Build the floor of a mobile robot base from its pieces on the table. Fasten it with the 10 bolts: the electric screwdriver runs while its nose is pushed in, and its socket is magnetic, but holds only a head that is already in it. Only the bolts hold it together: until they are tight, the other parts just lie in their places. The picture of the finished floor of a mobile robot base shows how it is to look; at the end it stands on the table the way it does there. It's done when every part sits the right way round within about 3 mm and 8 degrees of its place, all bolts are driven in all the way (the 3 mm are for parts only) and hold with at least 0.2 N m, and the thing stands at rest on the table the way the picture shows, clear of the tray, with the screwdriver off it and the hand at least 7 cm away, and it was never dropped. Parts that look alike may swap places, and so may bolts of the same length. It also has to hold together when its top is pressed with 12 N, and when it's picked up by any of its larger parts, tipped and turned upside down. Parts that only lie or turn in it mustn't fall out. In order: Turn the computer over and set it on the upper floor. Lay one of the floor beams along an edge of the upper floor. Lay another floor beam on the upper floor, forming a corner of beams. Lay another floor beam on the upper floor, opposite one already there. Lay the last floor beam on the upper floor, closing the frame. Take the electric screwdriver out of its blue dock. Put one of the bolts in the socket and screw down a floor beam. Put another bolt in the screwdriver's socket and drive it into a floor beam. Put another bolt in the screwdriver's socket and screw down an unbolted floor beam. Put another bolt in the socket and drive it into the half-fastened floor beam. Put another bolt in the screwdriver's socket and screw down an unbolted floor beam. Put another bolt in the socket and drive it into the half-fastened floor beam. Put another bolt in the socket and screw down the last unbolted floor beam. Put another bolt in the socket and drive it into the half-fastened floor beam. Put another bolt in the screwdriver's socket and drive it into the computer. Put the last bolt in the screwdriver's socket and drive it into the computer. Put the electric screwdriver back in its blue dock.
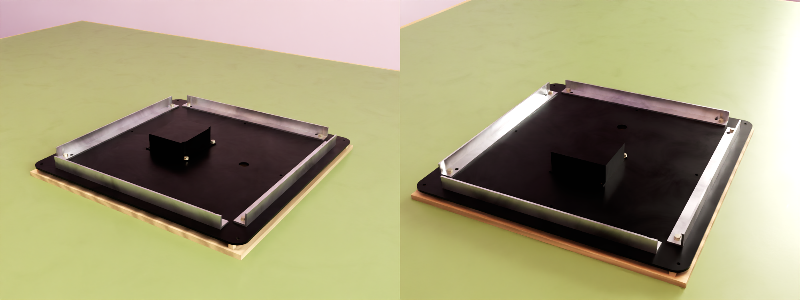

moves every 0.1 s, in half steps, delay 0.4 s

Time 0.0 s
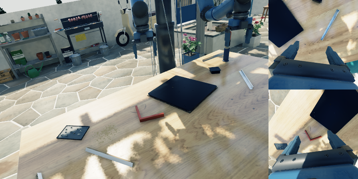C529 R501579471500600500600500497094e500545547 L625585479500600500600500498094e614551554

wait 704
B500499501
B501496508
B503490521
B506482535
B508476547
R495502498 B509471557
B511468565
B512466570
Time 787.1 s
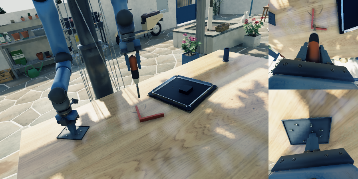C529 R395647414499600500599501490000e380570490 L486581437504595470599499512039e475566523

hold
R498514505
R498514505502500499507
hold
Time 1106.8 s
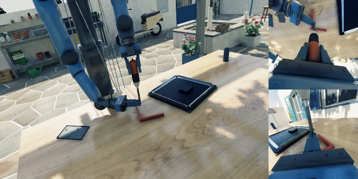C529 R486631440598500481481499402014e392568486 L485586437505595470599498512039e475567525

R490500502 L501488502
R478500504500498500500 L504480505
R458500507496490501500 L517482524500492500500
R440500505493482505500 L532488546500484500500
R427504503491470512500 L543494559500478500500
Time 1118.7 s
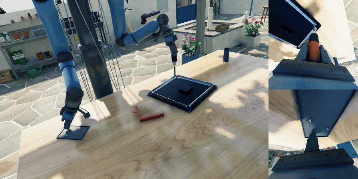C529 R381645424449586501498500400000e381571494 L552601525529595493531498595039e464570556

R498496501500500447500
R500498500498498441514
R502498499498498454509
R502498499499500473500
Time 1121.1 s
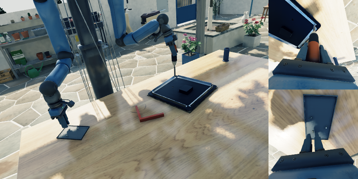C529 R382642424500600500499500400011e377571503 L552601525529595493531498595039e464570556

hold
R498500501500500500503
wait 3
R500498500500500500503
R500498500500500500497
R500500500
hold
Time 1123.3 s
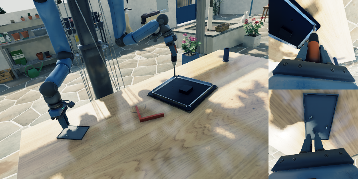C529 R381644425500600500499500400014e377571503 L551602526529595493531498595039e463570556

R500510500500500500497
hold
R502502499500500500497 L497502499
L499502496
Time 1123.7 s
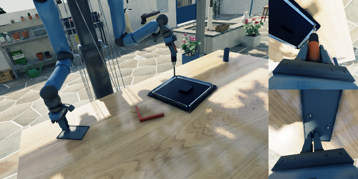C529 R380648424499600501498501400011e377571501 L551602526529595493531498595039e462570556

hold
R501502502 L501502497
L504502499
R501502502500500500507 L504502501
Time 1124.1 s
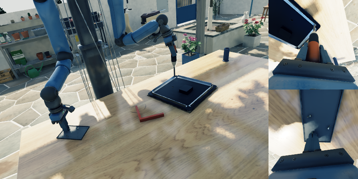C529 R380649424499600501498501400002e377571501 L551602526530595493531498595039e462570556

L503502503
L499502503
L497502503
L496504501
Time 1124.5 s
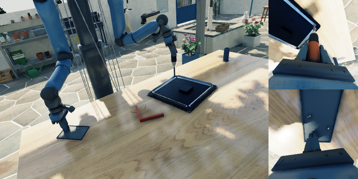C529 R380649424499600501498501400002e377571501 L551602526529595493531497595039e463570556

L497504499
L499506498
hold
hold
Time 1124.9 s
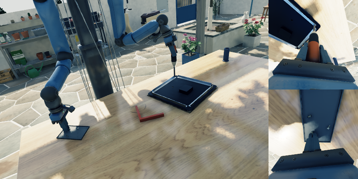C529 R380649424499600501498501400002e377571501 L551602526529595492531498595039e462570556

L500504500
hold
hold
hold
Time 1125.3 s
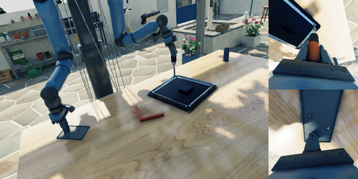C529 R380649424499600501498501400002e377571501 L551602526530595492531498595039e462570556

hold
hold
hold
hold
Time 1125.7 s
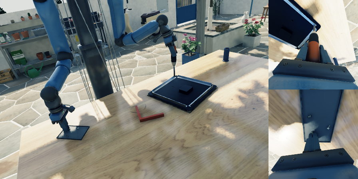C529 R380649424499600501498501400002e377571501 L551602526529595492531498595039e462570556

hold
hold
hold
hold
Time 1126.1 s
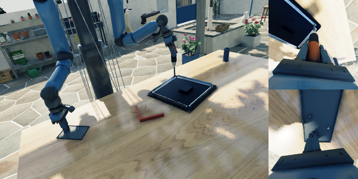C529 R380649424499600501498501400002e377571501 L551602526529595492531499595039e462570556

hold
hold
hold
hold
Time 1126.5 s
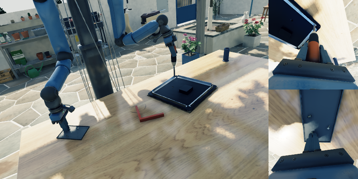C529 R380649424499600501498501400002e377571501 L551602526529595492531498595039e462570556

hold
hold
hold
hold
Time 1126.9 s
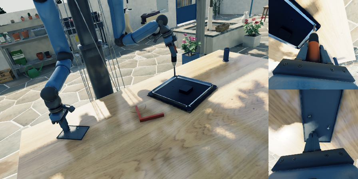C529 R380649424499600501498501400002e377571501 L551602526530595492531498595039e462570556

hold
hold
hold
hold
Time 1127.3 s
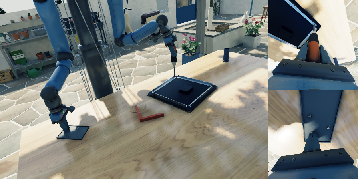C529 R380649424499600501498501400002e377571501 L551602526529595492531499595039e462570556

hold
hold
hold
R500492500 L498500501
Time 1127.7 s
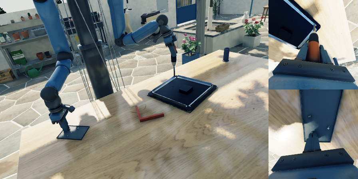C529 R380649424499600501498501400002e377571501 L551602526529595492531498595039e462570556

R502480499 L498494501
R524472502498494488500 L498494501
R553470506494486472500 L502494499
R583476511493478458500
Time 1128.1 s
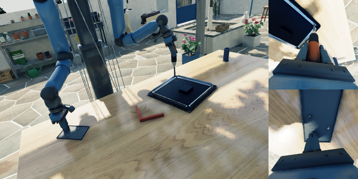C529 R380649424499600501498501400002e377571502 L551602526530595492531498595039e462570556

R604486516492474448500
R614490516490478444500
R617488517492482443500
R614486516493486445500
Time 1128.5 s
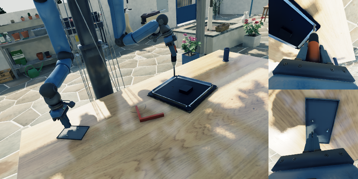C529 R386643425509600499503499400002e377571504 L551602526529595493531498595039e463570556

R611486517495490446500
R609486518498494448500 L498496501
R609484518499500449500
R609484518503504454500
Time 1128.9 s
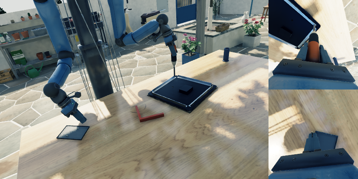C529 R413640429552586498518487403002e377571507 L551601526529595493531498595039e463570556

R607484519506508457500
R604484518507512461500
R605486515509516465500
R604488516513518470500
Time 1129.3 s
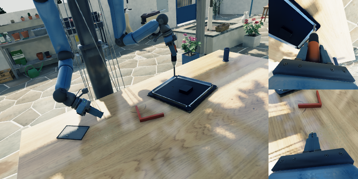C529 R435638432577564499516479403002e377571506 L551601526529595493531498595039e463570556

R599488515516520475500
R590488512517520481500
R581490511516518486500
R560494508513514489500
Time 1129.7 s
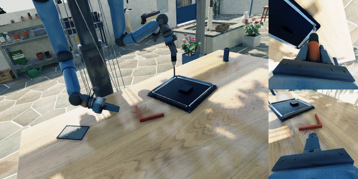C529 R462634437593536494500483401002e377571501 L551601526529595493531498595039e463570556

R536498506509510495500
R518498504
R507498502502500499500
R500500500
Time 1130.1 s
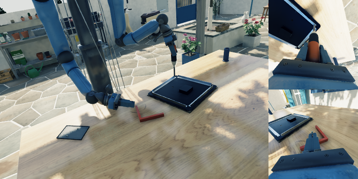C529 R481631439596525484485496401002e381571497 L551601526529595493531498595039e463570556

hold
hold
hold
hold
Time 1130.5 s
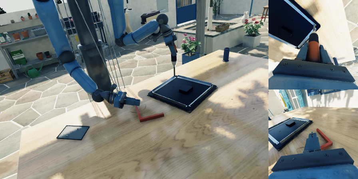C529 R485631440595524482482499402002e382571496 L551601526529595493531498595039e463570556

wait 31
L500498500
hold
L501500502
hold
L498500501
hold
hold
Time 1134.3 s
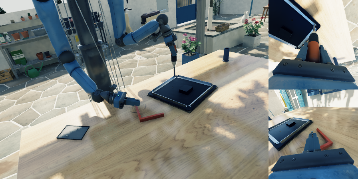C529 R485631440595524482482499402002e382571496 L551602526529595493531498595039e463570556

L497498499
L499498498
hold
L502498499
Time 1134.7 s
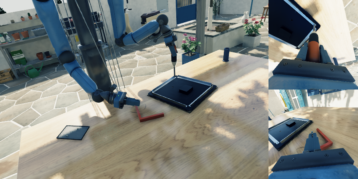C529 R485631440595524482482499402002e382571496 L551602526529595493531498595039e463570556

hold
L501496502
L499496504
L497498503
